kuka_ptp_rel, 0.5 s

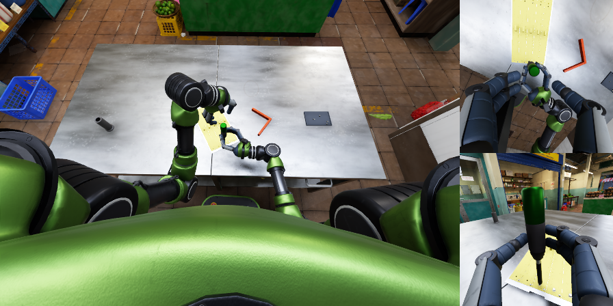R joints -11 -14 98 91 -80 -8, 449 49 896, 64 77 2, 77 -64 2, 23, tips 0 -20 144, 12 20 146, -12 20 146. L joints -17 10 141 27 -106 153, 446 59 1048, 19 -6 -98, 50 -86 15, 50, tips 0 34 145, 12 -33 146, -12 -32 147. Torso joints 597. Base. Camera 88 3 1577, 36 2 -93, 6 -100 0

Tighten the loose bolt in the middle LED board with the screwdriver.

R: PTP_REL {A1 -0.11, A2 0.26, A3 -0.77, A4 0.10, A5 0.10, A6 -0.52}
R: GRIP(8.4)
L: GRIP(49.9)
